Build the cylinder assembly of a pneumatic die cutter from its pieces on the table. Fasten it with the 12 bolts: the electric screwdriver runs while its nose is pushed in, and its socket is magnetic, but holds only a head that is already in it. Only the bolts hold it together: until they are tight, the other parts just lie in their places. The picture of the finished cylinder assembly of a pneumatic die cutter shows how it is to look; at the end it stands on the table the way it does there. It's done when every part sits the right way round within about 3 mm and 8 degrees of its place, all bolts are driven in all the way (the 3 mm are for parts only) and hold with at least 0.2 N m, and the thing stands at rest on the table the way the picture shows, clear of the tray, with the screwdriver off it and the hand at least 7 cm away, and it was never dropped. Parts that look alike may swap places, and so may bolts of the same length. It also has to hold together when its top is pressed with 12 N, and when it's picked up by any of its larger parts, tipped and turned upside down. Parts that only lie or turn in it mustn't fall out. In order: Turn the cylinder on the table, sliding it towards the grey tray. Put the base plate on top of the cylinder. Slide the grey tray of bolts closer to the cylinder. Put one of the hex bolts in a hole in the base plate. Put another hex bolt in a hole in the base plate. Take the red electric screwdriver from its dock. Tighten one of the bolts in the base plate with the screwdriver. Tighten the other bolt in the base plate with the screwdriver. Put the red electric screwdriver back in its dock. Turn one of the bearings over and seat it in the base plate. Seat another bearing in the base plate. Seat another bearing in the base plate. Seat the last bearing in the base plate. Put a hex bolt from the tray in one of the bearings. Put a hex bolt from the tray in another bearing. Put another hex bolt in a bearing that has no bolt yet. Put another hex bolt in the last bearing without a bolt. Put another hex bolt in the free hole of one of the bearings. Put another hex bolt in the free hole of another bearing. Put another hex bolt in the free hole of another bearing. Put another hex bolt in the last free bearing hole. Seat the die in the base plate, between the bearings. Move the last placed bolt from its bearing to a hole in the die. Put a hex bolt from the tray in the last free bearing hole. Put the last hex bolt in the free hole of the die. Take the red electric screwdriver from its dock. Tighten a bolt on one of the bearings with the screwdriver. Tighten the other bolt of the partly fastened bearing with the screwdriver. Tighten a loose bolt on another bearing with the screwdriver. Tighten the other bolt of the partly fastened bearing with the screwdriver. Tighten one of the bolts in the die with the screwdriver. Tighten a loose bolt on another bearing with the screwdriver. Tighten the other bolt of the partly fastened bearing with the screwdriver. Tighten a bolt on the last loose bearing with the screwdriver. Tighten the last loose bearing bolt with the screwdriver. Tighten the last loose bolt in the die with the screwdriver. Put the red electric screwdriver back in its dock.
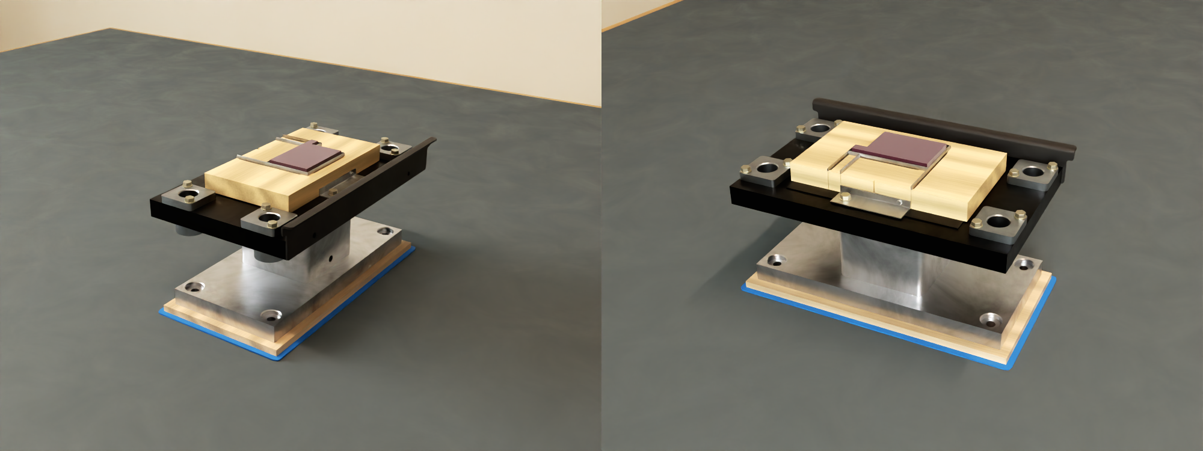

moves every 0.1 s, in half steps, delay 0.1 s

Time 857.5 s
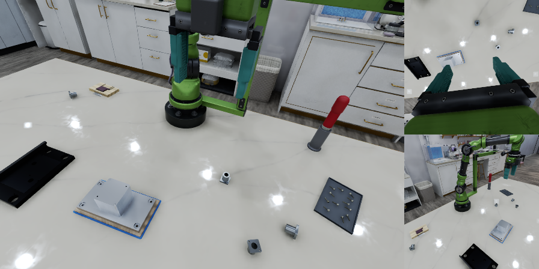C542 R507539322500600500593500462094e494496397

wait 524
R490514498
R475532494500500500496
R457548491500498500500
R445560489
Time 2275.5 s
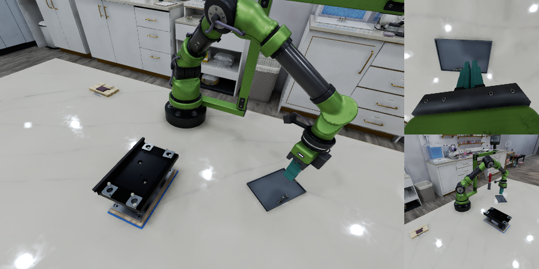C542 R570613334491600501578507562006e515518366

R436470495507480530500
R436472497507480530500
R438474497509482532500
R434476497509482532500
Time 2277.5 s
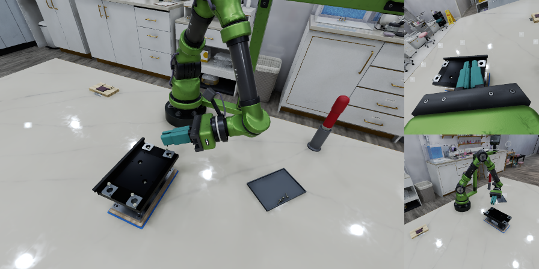C542 R479589343405530503507511599006e508507376

R441518537511498518500
R466522523507498509500
R486524510504498503500
R499518504
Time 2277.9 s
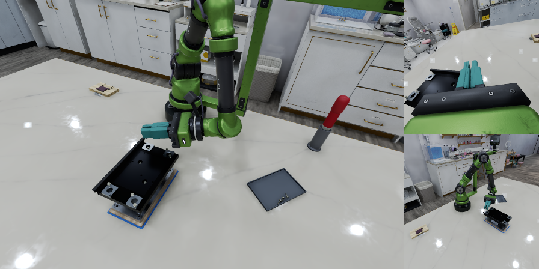C542 R466592350401517502503503600006e507510372

R502512500
R502506498
R502504498
hold
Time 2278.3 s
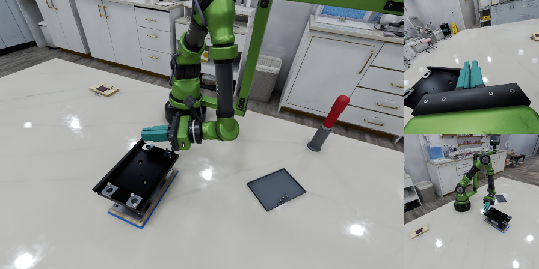C542 R465595351401517502503502600006e508512370

hold
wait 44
R502502500
hold
R502504502
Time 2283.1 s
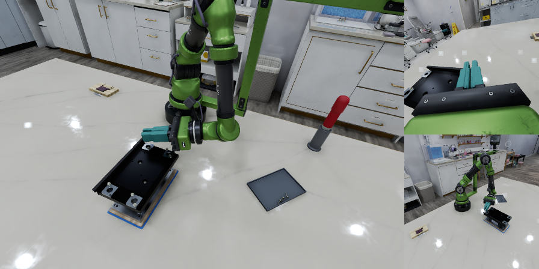C542 R466595351401517502503502600006e508512370

R500506502
R500506500
R500506500
R500506500
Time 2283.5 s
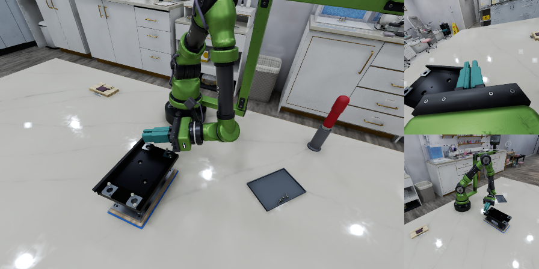C542 R466596351401517502503502600006e509513369

R500500500
hold
hold
hold
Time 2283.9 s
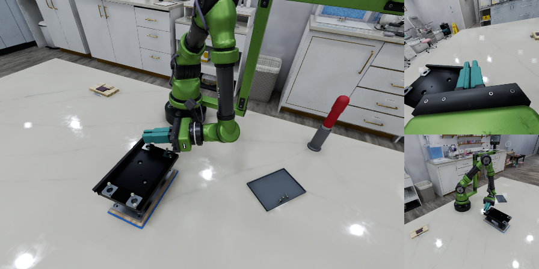C542 R466597351401517502503502600006e509513368

hold
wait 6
R500500498
hold
R500502498
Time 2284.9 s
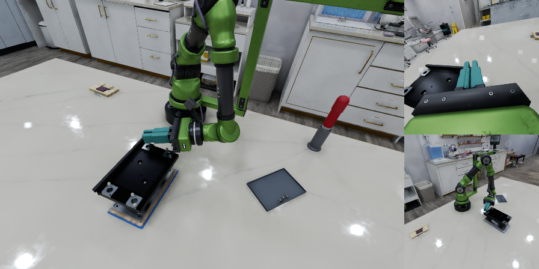C542 R466597351401517502503502600006e509513368

R502502500
R504502501500500500500
R502502502
hold
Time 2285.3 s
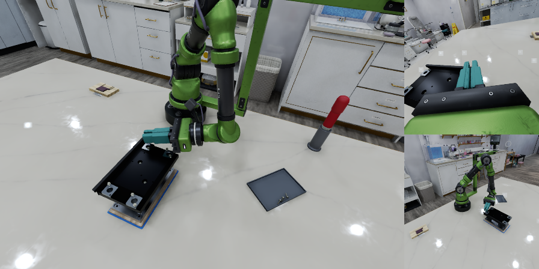C542 R466597351401516502503503600006e509513368

R499502504
R497502504
R496502501
hold
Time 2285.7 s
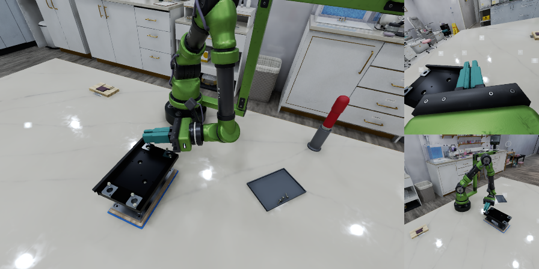C542 R466597351401516502503503600006e509513368

R498502498
hold
R501500496500500500500
R502500500
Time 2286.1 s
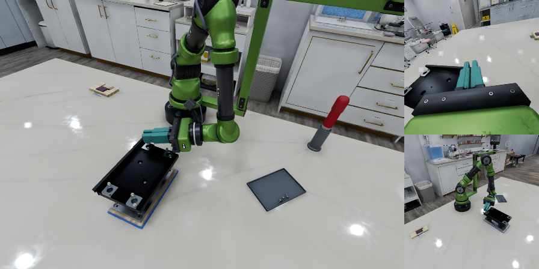C542 R466597351401516502503503600006e509513368

hold
R500502502
R500502500
hold
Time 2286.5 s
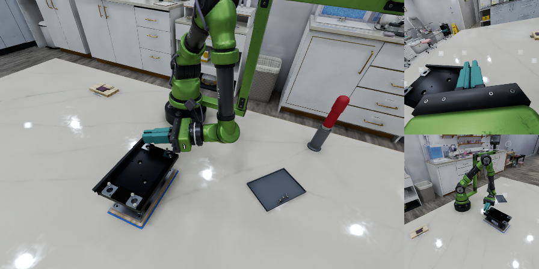C542 R466597351401516502503503600006e509513368

hold
hold
hold
Re538500517
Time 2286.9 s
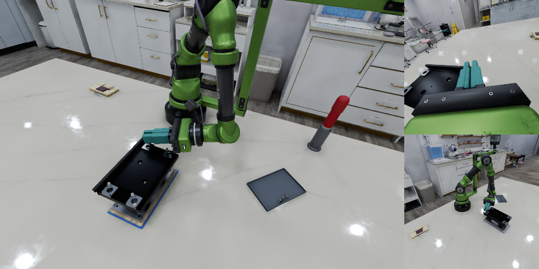C542 R466597351401516502503503600006e509513368

hold
hold
hold
R500502500
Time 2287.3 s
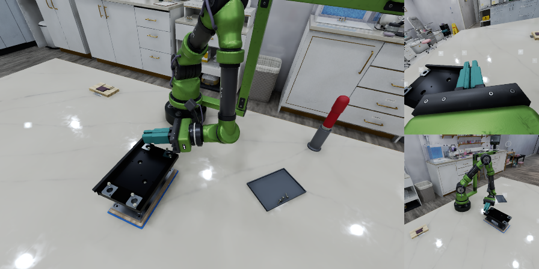C542 R466597351401516502503503600006e514513370

R498504500
R498504500
R500504500
R500504500
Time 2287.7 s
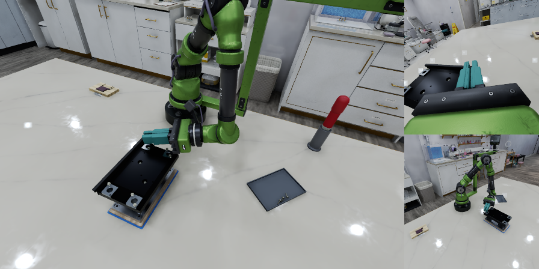C542 R466598351401516502503503600006e514514370

R500504500
hold
R500502500
hold
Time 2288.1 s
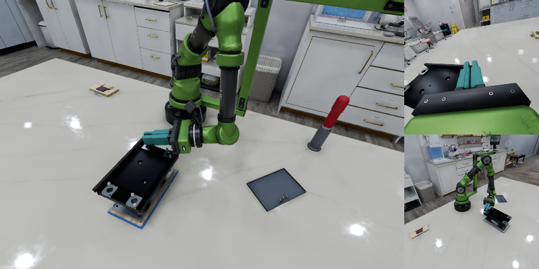C542 R466598351401516502503503600006e514514369

hold
hold
hold
hold
R500500500500500500514
R500500500500500500506
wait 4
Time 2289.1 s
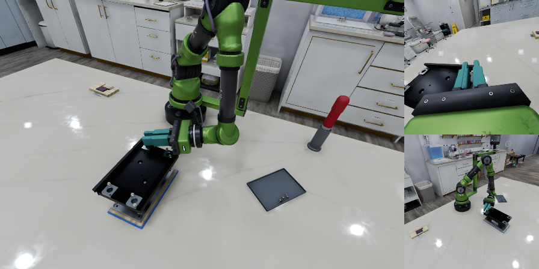C542 R466598351401516502503503600012e514514369

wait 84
R500498500
R508482501
R520462499
R534460492491504494500
R546468481479508490500
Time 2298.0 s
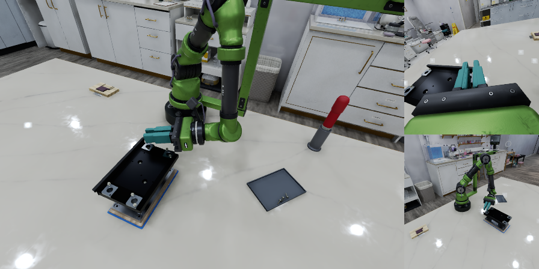C542 R468594351401516502503503600012e514511372

R551480474474510487500
R549490472470510485500
R547496472469510482500
R547498472470512483505
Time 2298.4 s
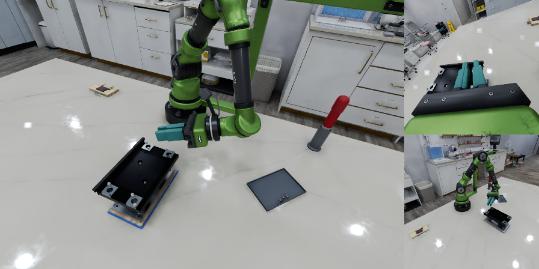C542 R478589346404527505511520597012e513508378

R549500474470514483500
R551502476470514485500
R551504476470514485500
R551506476472516483500
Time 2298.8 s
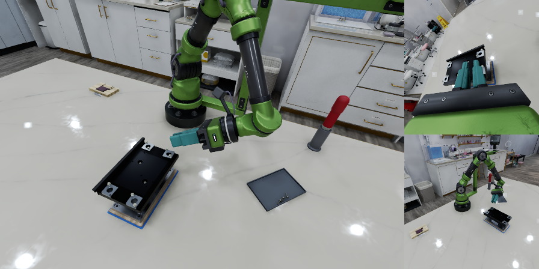C542 R489589340409540507524540589012e513507378

R548508478473516481500
R546510479472516483500
R546508481472518483500
R548508482472520483500
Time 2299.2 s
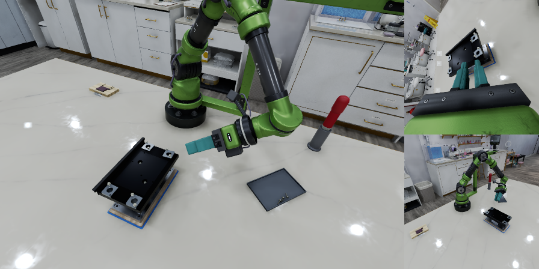C542 R500591335415553508540553575017e514508377

R548508482475520481500
R549508484475520481500
R549508486477520482500
R549510488477522482500
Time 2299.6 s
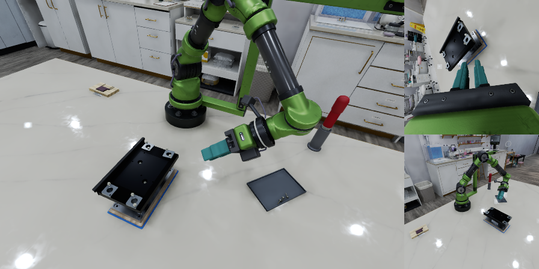C542 R511593331424565508558560556017e515509376

R548512490477522482500
R550512490479524482500
R548512490479524482500
R546512490479524480500
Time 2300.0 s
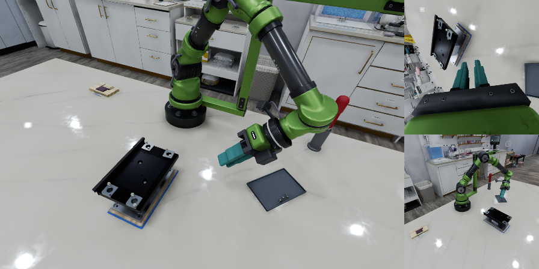C542 R522595329435576508573559534017e516511375

R546514490481524481500
R546516492483526481500
R546516494483528481500
R546516494483528481500
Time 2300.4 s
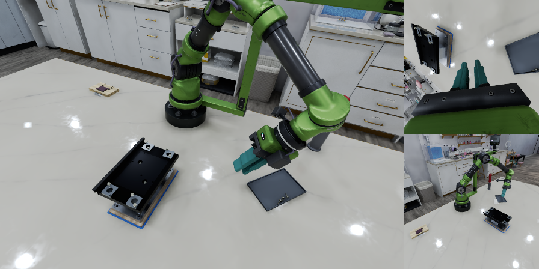C542 R532598327448585507585551511017e517512374

R546516494485526481500
R544516493485528481500
R544516493485528481500
R543514495487528480500
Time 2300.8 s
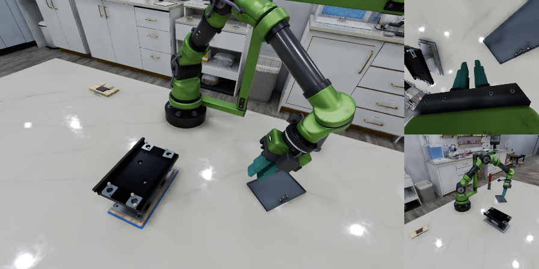C542 R542602326462592506591539486017e517513373

R543518495489528480500
R544522493489530480500
R544524493491530480500
R540524491491530480500
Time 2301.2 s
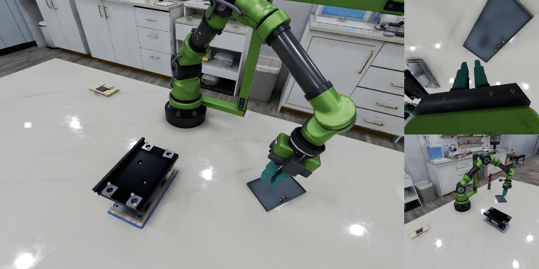C542 R551606324477597504590523463017e517513372

R540524493492530478500
R539524495494530479500
R535530496495526483500
R531538497494520485500
